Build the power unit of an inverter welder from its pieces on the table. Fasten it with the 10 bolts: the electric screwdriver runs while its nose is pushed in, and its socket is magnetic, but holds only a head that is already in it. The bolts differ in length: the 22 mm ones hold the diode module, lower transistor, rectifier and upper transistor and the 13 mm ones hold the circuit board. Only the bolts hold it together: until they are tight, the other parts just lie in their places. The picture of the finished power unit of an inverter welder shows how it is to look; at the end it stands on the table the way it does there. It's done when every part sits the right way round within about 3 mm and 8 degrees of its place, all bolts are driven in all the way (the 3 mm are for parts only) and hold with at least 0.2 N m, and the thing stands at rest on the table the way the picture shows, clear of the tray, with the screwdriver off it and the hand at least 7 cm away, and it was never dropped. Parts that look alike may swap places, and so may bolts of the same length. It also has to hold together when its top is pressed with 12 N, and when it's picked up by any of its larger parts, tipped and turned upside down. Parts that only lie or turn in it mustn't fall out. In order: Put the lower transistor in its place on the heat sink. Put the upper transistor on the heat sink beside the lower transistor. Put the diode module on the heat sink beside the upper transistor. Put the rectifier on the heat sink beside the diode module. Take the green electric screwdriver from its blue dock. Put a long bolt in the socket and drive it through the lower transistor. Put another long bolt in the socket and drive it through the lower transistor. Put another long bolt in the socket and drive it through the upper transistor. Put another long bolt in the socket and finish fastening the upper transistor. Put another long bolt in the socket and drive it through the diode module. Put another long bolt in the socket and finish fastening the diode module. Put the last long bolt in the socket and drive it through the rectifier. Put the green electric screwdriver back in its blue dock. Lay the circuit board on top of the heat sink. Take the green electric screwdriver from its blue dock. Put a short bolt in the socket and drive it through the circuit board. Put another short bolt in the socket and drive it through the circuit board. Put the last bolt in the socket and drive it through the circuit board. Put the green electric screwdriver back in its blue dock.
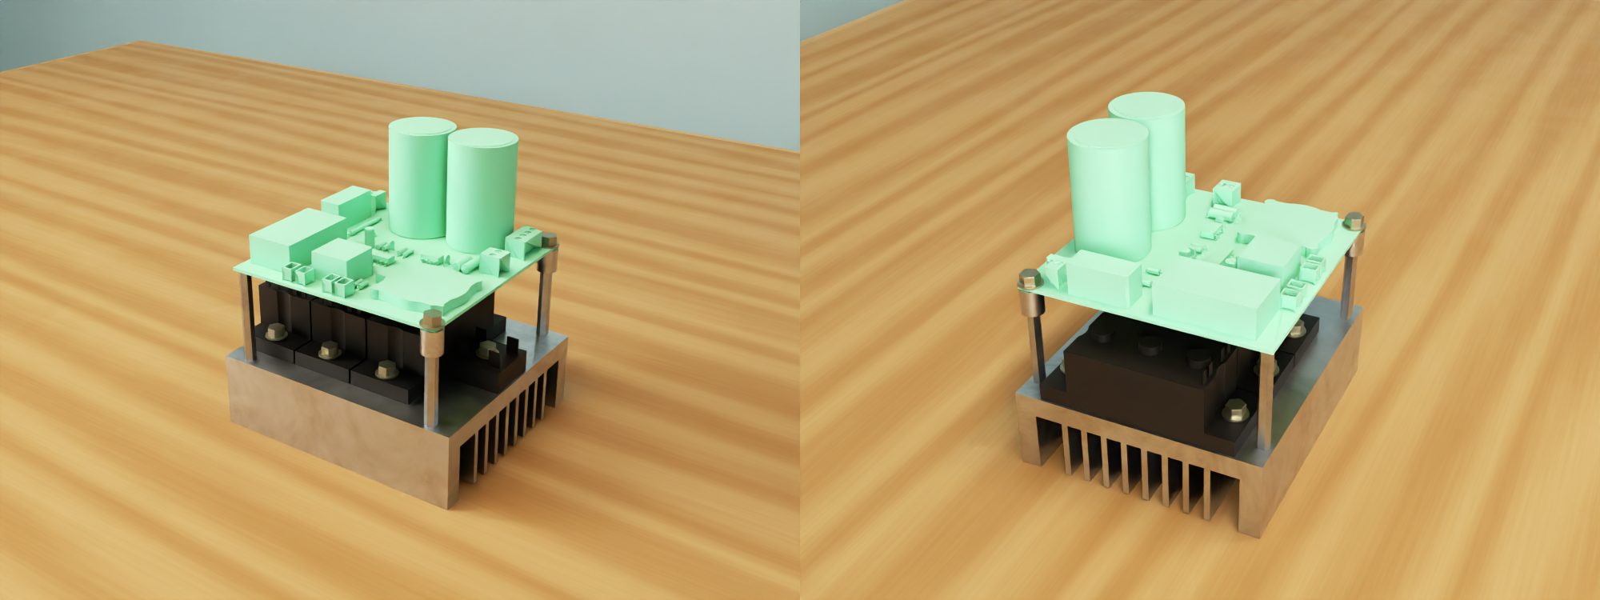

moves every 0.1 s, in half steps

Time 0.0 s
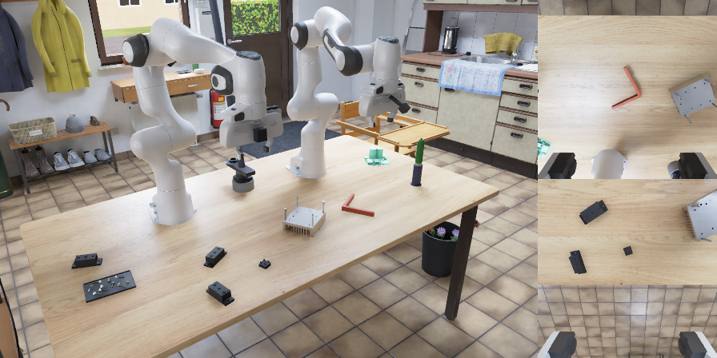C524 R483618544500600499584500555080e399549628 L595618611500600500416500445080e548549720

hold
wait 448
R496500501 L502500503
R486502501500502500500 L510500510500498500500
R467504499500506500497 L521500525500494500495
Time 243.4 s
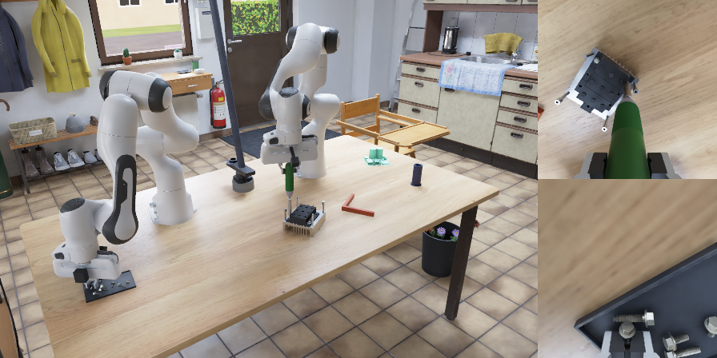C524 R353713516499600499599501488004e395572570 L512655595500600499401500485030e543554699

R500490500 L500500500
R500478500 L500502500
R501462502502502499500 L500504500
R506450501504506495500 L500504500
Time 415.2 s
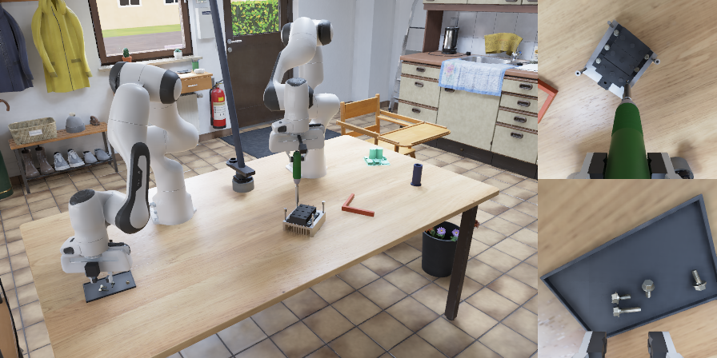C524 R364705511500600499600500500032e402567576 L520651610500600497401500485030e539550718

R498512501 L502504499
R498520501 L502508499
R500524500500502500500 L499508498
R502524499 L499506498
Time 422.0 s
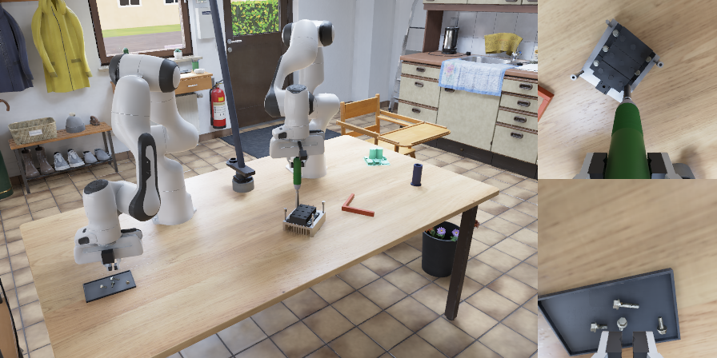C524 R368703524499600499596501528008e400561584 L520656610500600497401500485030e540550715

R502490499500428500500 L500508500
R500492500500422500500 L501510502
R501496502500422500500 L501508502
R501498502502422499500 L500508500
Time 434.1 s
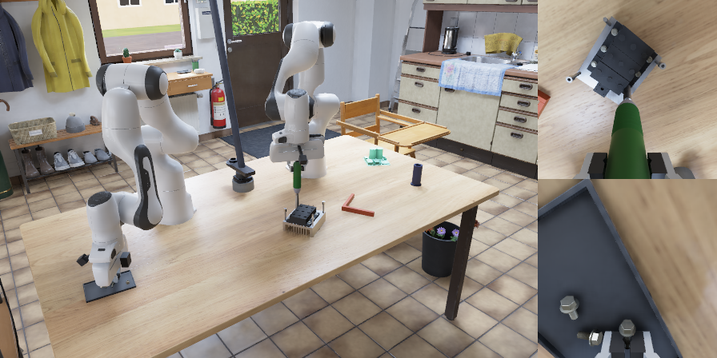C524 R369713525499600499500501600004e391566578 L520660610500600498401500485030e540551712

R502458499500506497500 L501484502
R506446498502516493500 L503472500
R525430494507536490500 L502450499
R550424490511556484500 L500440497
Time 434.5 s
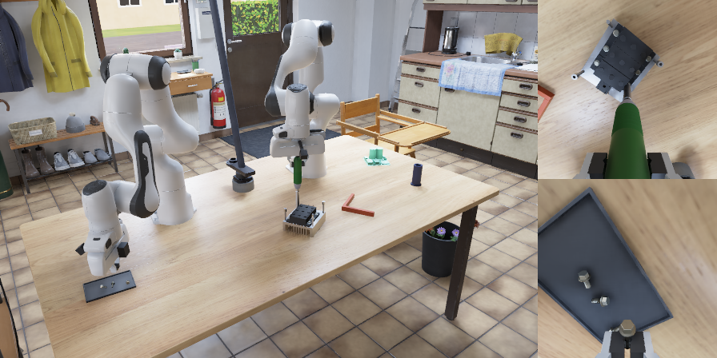C524 R372701524504600501515498599004e393559588 L520654610500600497401499485030e539550716

R574428490514566485500 L498428491
R592440489516570488500 L495418479
R605452494517572492500 L487412460
R608462502515570494500 L484416445
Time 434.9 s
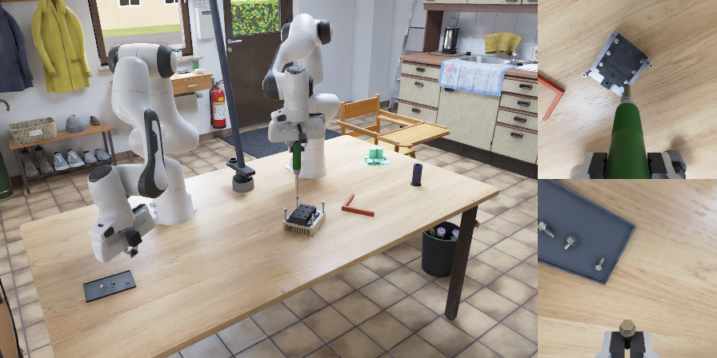C524 R387689522514599506557487581004e396554599 L519640607500600497401500485030e539550719

R609472506516566495500 L479426431
R609480509518564494500 L476438421
R610486513518560494500 L476452413
R610488518518558494500 L475462406498500501500
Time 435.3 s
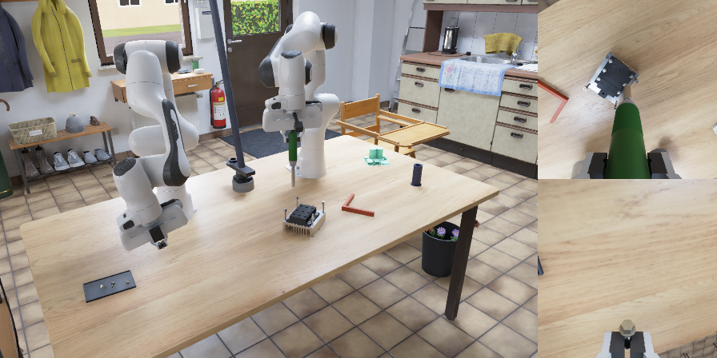C524 R411683524521597509589477540004e399552604 L515625591501600498401500485030e542552705

R609490526521556495500 L472474401
R607492533522556493500 L472488401
R607494537524554492500 L476508413
R607496540526550491500 L479524431
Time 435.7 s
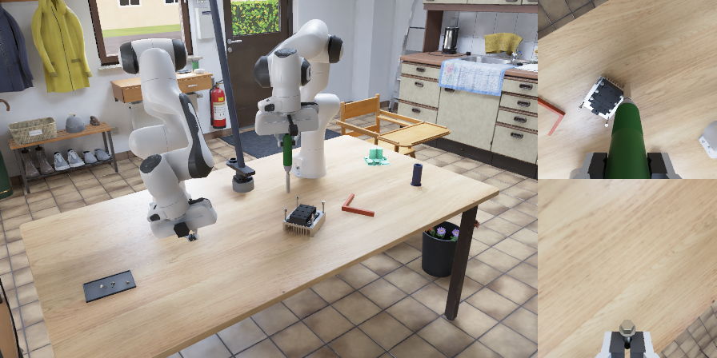C524 R437681531531594513595470489004e403552607 L509621568500600498401500485030e545561684

R605496544528548487500 L486534461
R605496547529546486500 L494536485e508512484
R603498548532544483500 L499528496
R601502549537542480500 L502522499
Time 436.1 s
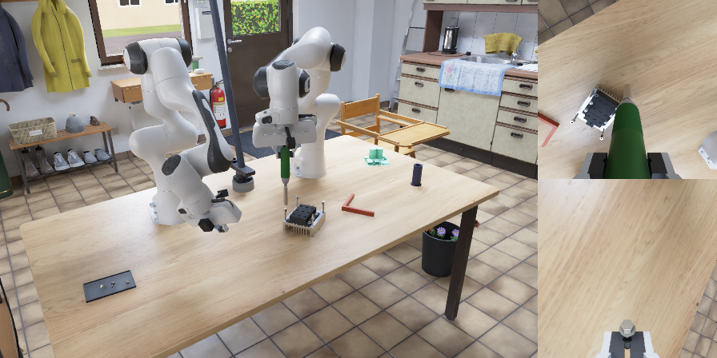C524 R459680540546587519581469450004e407552608 L507629563500600497401500485030e546565677

R598504552541538475500 L500510500
R599502553545534469500
R601502552551530465500
R600500548555528460500
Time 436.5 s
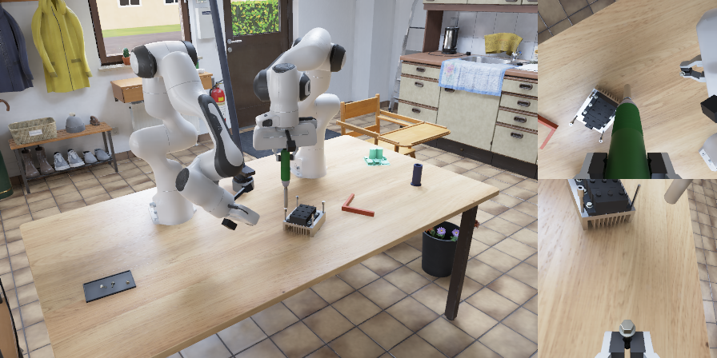C524 R481681552568567530557477422004e413555603 L507630563500600497401500485030e546565677

R598496542555522454500
R592494537551516452500
R577496530545510457500
R562498524534506465500
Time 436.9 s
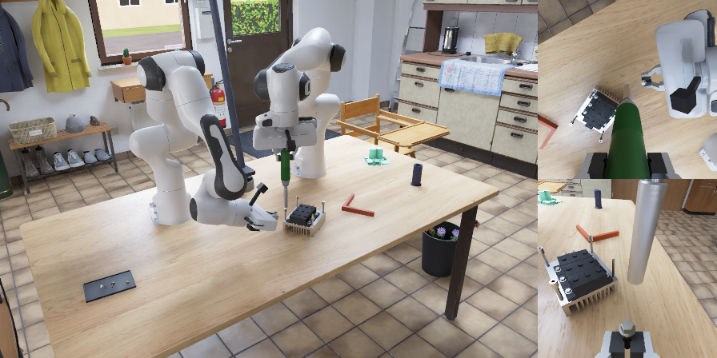C524 R501680561588529539542494409004e420562590 L507630563500600497401500485030e546565677

R544498515522504476500
R527500510515504486500
hold
hold
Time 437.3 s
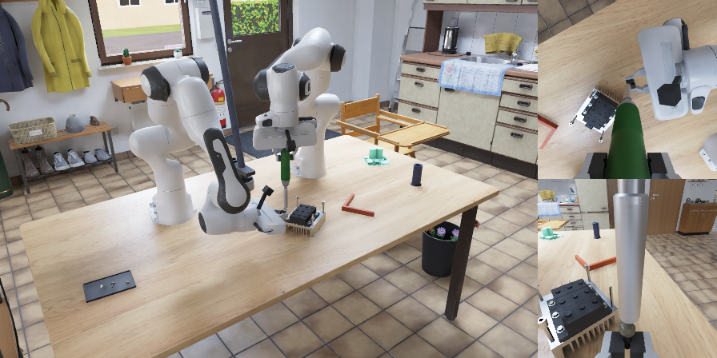C524 R507680564591514539539501408004e423566585 L507630563500600497401500485030e546565677

R500500500
hold
R500500500
hold
hold
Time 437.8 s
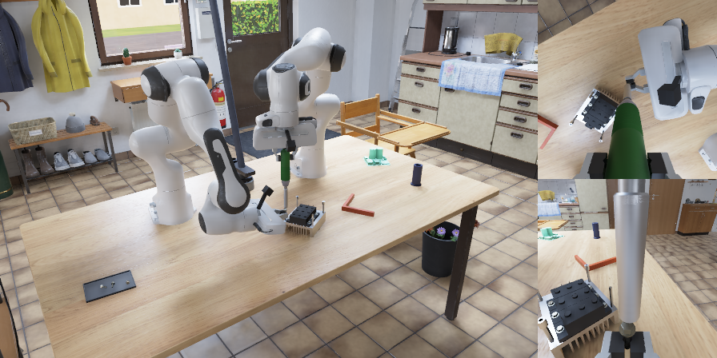C524 R507680563591514539539500408004e423566585 L507630563500600497401500485030e546565677

hold
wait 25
R500494500
R502488499
R502486499
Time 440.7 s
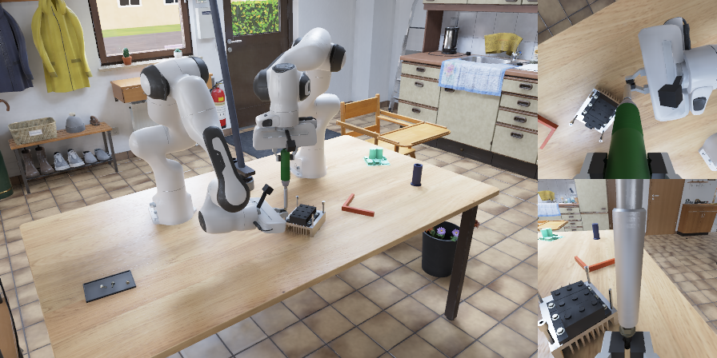C524 R508678563591514539539500408004e423566585 L507630563500600497401500485030e546565677

R501488502
R500488503
R500486500
R502486499
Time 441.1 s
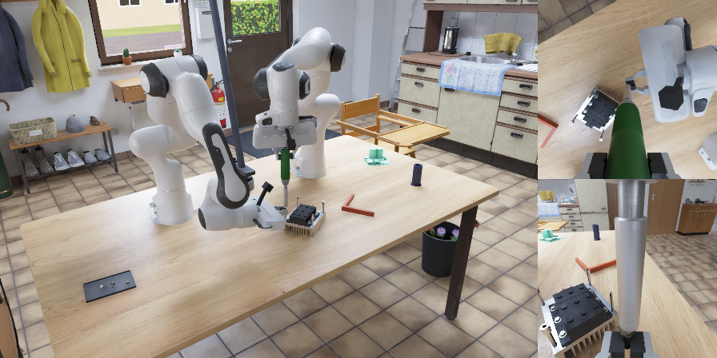C524 R507676564591514539539500408004e422564587 L507629563500600497401499485030e546565677

R502488499
R500490497
L500510500499500498500
R499496498500500500505 L500508500
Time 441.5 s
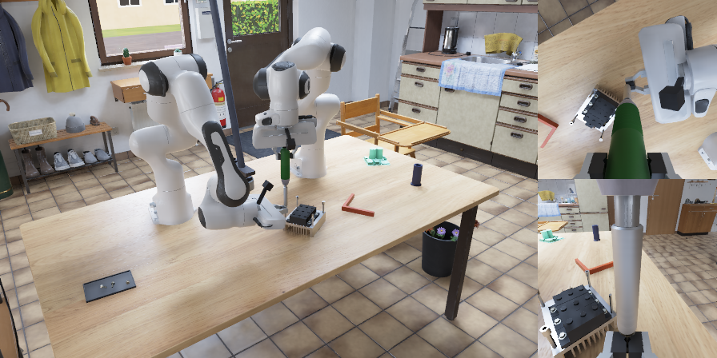C524 R508675563591514539539500408002e421564588 L507629563500600497401500485030e546565677

R500496500500500500505
R500496500500500500505
R501498502
hold
R500498503
hold
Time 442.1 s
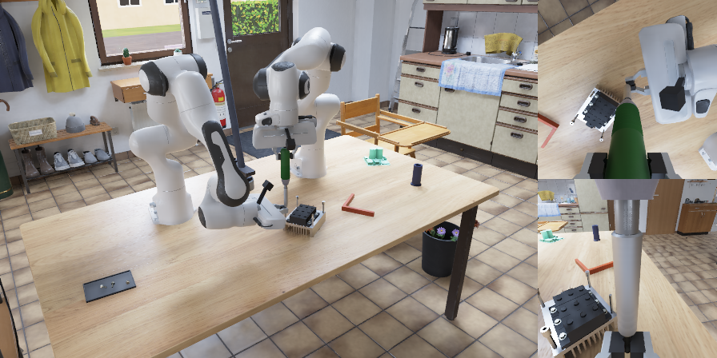C524 R508675563591514539539501408004e421563588 L507629563500600497401500485030e546565677

R497498500
R499500498
R502504499
R502506499
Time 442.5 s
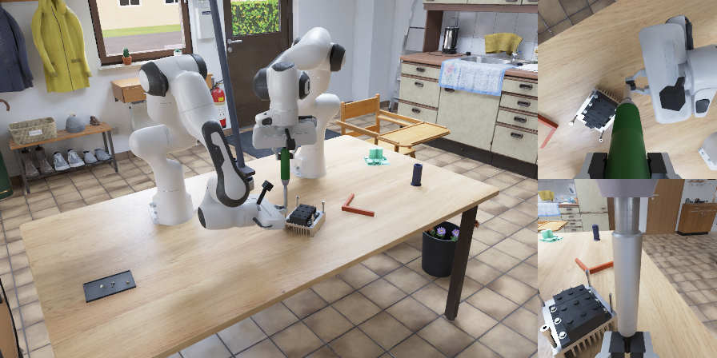C524 R508675563591514539539500408004e422564588 L507629563500600497401500485030e546565678

R500506500
R500504500500500500500
hold
hold
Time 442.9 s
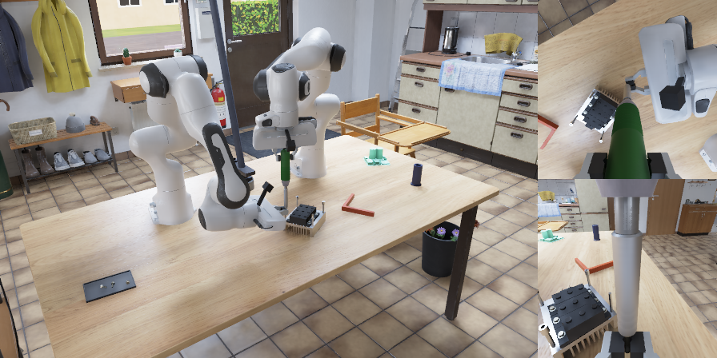C524 R508676563591514539539500408004e422564587 L507630563500600497401500485030e546565677

L500498500
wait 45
R500500500500500500515
R500500500500500500509
hold
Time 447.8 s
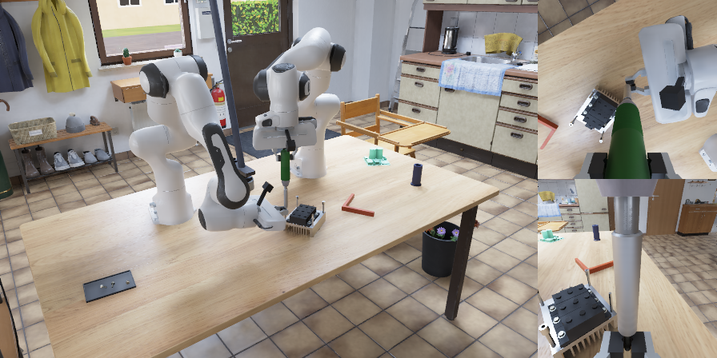C524 R508676563591514539539500408005e422564587 L507630563500600497401500485030e546565678

hold
hold
hold
R497500500
R489500496
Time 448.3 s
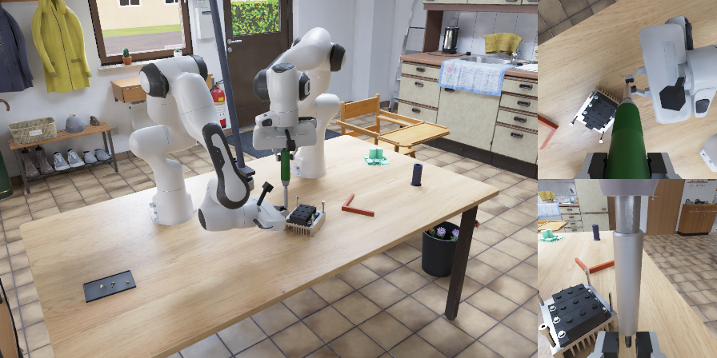C524 R508676563591514539539500408013e422564587 L507630563500600497401500485030e546565678

R478500491
R468498487
R460498483 L502498503
R448498477 L507496512
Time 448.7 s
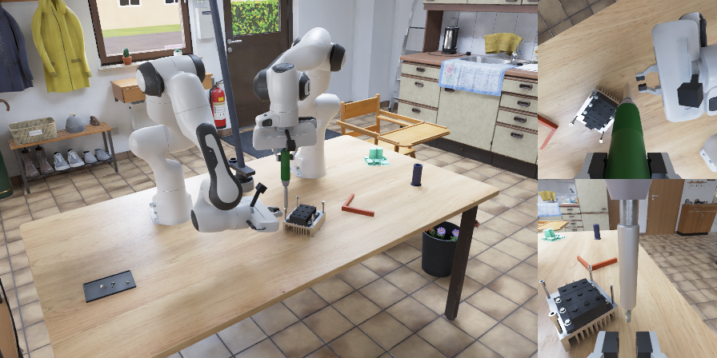C524 R501676560591514539539500408013e419564587 L507630563500600497401500485030e546565678

R443498473 L514494529
R448496477 L527492553
R456498481 L542490573
R470498487 L549488586
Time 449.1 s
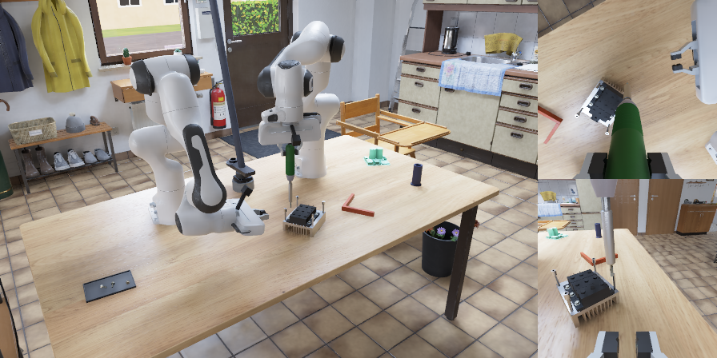C524 R490675555591514539539500408013e415563586 L513629574500600496401500486030e546558690

R481498491 L549490593
R493498498 L549494596
L550500595
R500500500 L549514593
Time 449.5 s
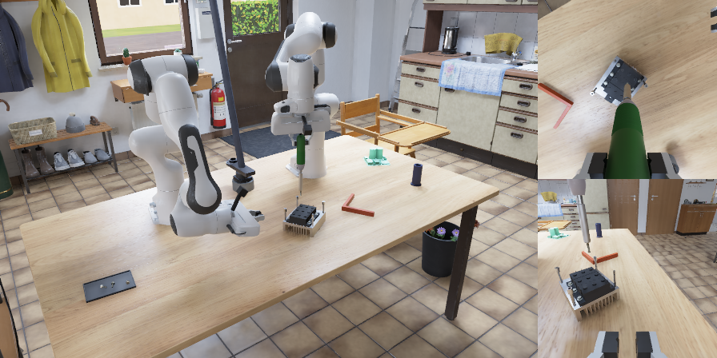C524 R487675554591514539539500408013e414563586 L523628594500600496401499486030e541550712

L546530588
L542552576
L531566559
L516568535
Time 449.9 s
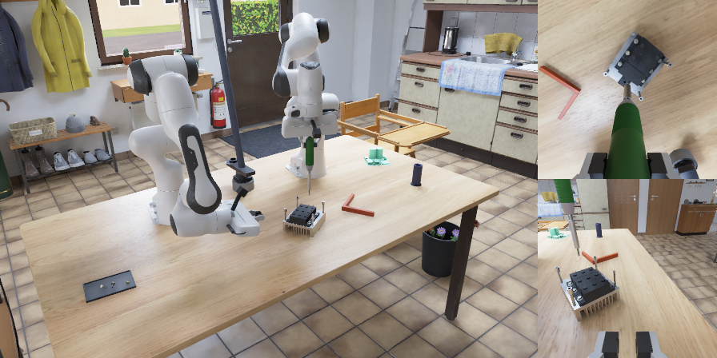C524 R487675554591514539539500408013e414563586 L532639610500600496401499485030e537550726

L504558515
L499540506
L500522503
L500508500
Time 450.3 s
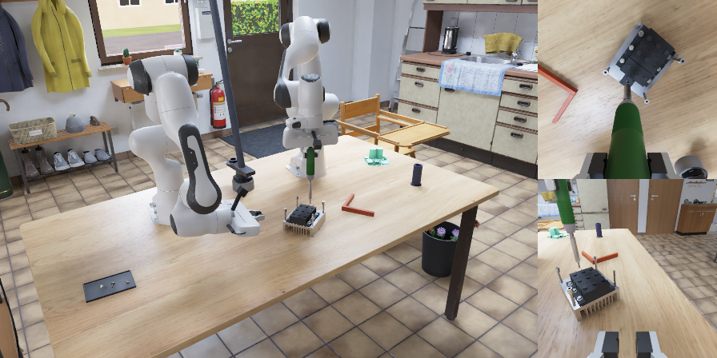C524 R487675554591514539539500408013e414563586 L533648612500600496401500485030e537550724

hold
hold
L500498500
hold
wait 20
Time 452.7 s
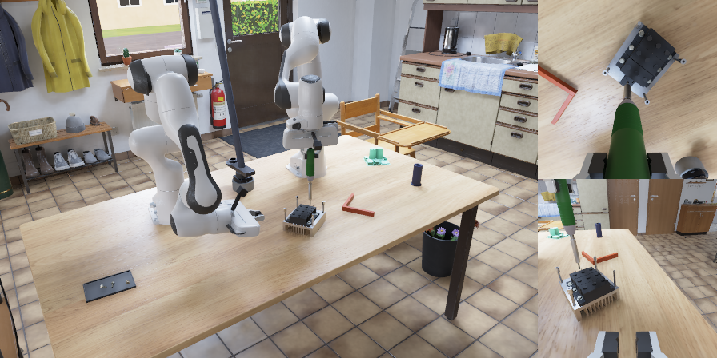C524 R487675554591514539539500408013e414563586 L533649612500600496401500485030e537550723

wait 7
L500500500
L500506500
L499510498
L499510498
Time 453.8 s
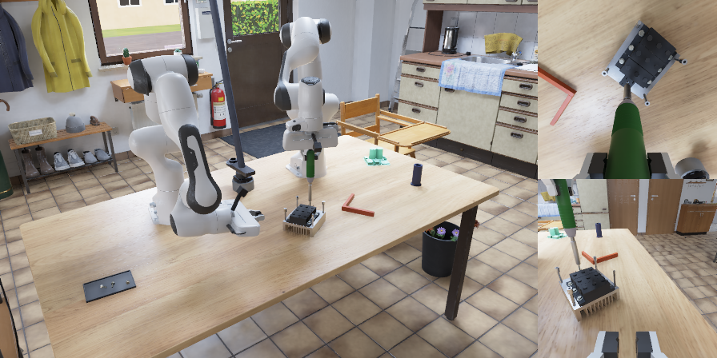C524 R487675554591514539539500408013e414563586 L532651612500600497401500485030e538550722

L500508500
L501506502
L498504501
L498502501
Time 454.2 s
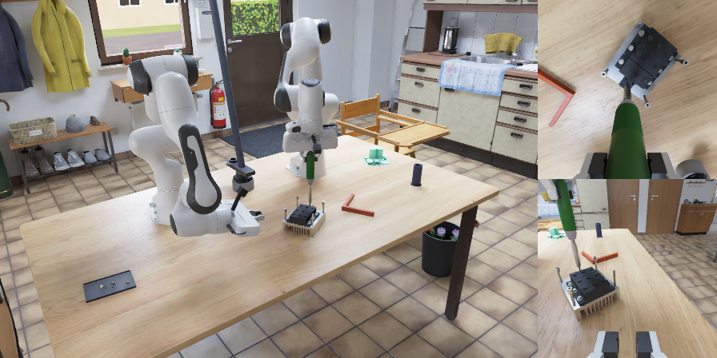C524 R487675554591514539539500408013e414563586 L532652612500600496401500485030e538550721

L500504500
L503504500
L501504502
L500502500
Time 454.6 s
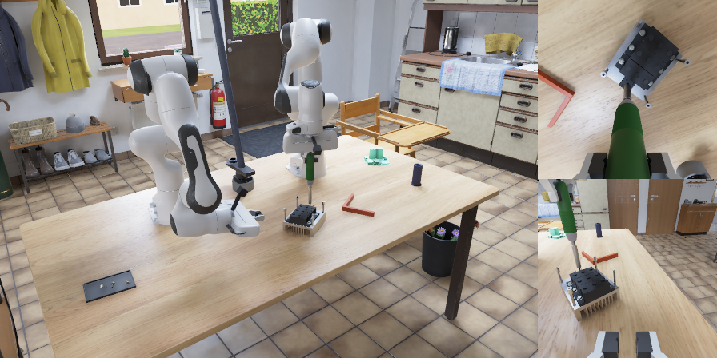C524 R487675554591514539539500408013e414563586 L533653612500600496401500485030e538550721

L500504500
L500504500
L500504500
hold
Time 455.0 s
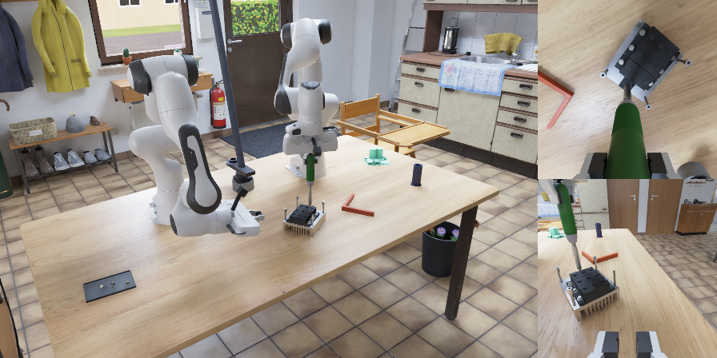C524 R487675554591514539539500408013e414563586 L533655612500600496401500485030e538550720

hold
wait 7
L500500500
L499502498
L500504500
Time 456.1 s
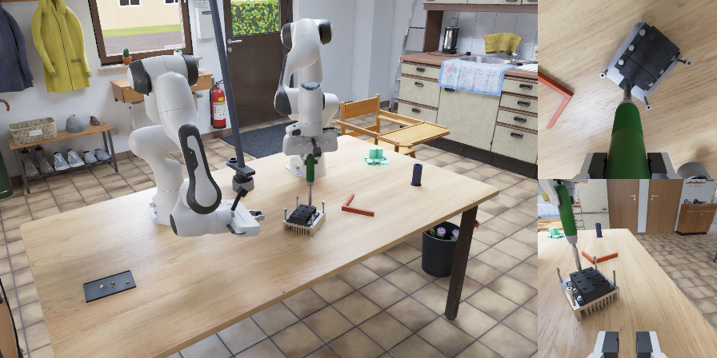C524 R487675554591514539539500408013e414563586 L532655612500600497401500485030e539550720

L500504500
L500506500
L500508500
L500510500
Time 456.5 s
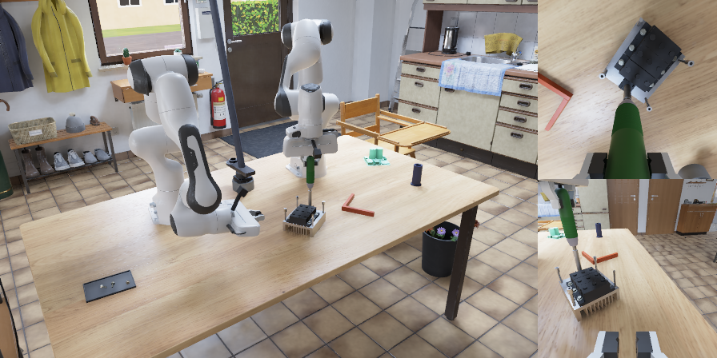C524 R487675554591514539539500408013e414563586 L533657612500600496401500485030e539550719

L500508500
L501510502
L501510502
L500510500
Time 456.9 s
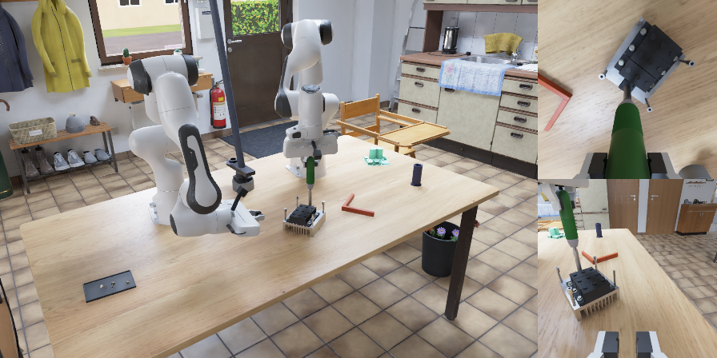C524 R487675554591514539539500408013e414563586 L533657612500600497401500485030e539550718

L500510500
L498510501
L500510503
hold
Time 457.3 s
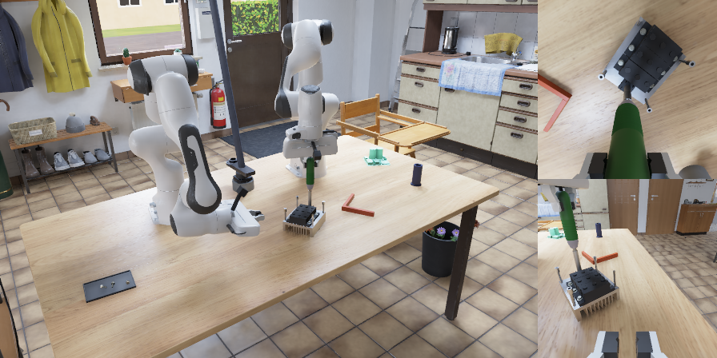C524 R487675554591514539539500408013e414563586 L532658612500600497401500485030e539550718

hold
hold
hold
hold
